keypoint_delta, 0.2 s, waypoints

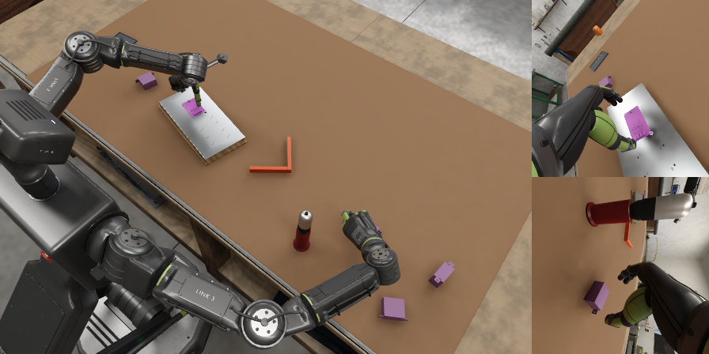R 265 1026 497, 48 71 52, -73 -1 68, 74, tips 15 3 125, 23 92 126, 6 91 125, -10 40 66, -22 39 60. L -253 1004 978, -1 100 0, 58 1 -81, 78, tips 15 0 125, 24 -93 126, 6 -94 125, -10 -40 66, -21 -39 59. Base. Camera 1863, 0 84 54, 100 0 0

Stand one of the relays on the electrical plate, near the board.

R502513502502499497496500503t500499500i500500500m500501500r500500500l500500500 L500500500503500496497500504t500500500i500500500m500499500r500500500l501500500 B500500500
